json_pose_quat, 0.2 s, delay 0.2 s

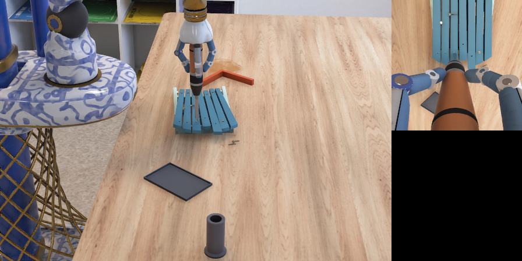R 409 -16 196, 3 6 -100, 92 -39 0, 29, tips 0 -25 145, 18 10 144, -17 12 144. Base. Camera 531 -1639 903, -7 87 -48, 100 8 0
{"arm": {"position": [0.409, -0.016, 0.196], "rotation": [0.017, -0.832, -0.554, -0.027], "gripper": 0.029, "thumb": [0.000, -0.025, 0.145], "index": [0.018, 0.010, 0.144], "middle": [-0.017, 0.012, 0.144]}, "base": [0.000, 0.000, 0.000]}

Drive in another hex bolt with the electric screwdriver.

{"arm": {"position": [0.409, -0.016, 0.197], "gripper": 0.014, "thumb": [-0.001, -0.004, 0.136], "index": [-0.001, 0.000, 0.133], "middle": [0.006, -0.004, 0.128]}}
